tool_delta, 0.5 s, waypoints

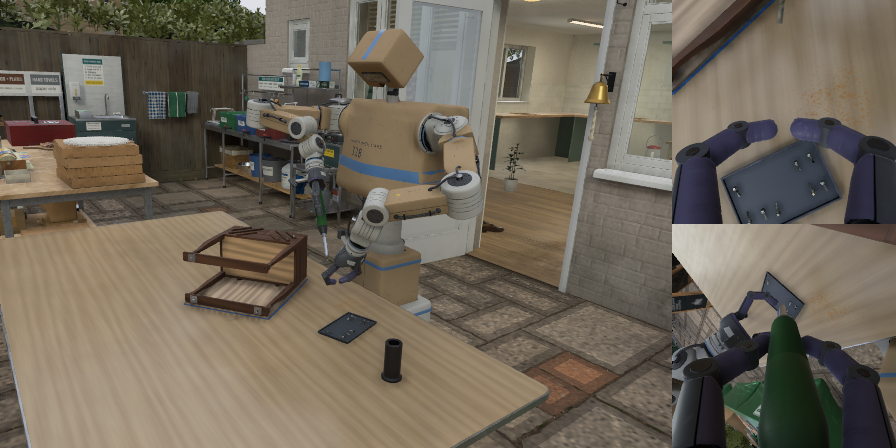R -32 396 1483, 15 76 -63, 18 60 78, 23, tips 0 -18 145, 0 21 146. L 22 558 1336, -30 85 43, 85 4 52, 10, tips 0 13 130, 0 -13 131. Base. Camera 654, 1 28 96, 100 -4 0

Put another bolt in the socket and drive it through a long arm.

R549494390441526503485t500526487i500459476 L435512510505449461499i500500500 B500500500
